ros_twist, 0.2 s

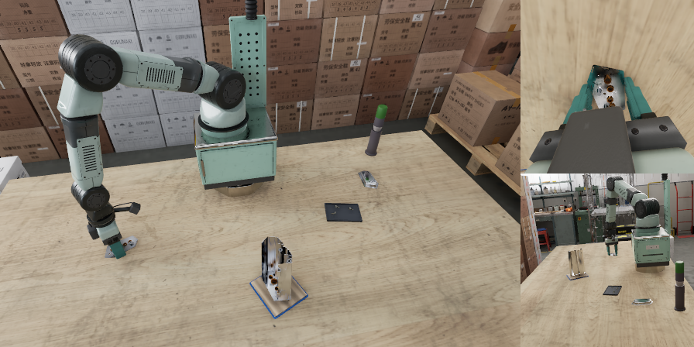R 246 -397 12, 0 0 -100, -92 -39 0, 54. Camera 904 -67 800, -75 13 -65, 18 98 -1

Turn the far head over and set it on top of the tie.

twist: {linear: {x: -0.004, y: -0.002, z: 0.036}, angular: {x: 0.00, y: 0.00, z: 0.00}}
gripper: {position: 0.047}
